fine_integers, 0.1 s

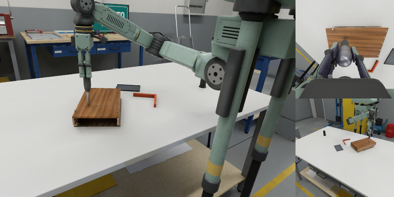R 614 348 218, 0 1 -100, 87 -49 -1, 33. Base. Camera -174 598 460, 75 -53 -40, -56 -83 5
61412,34826,21813,-26998,-15888,-71,3319,0,0,0

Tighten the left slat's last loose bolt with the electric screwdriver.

61286,35011,21613,-27062,-15926,-140,1492,0,19,1
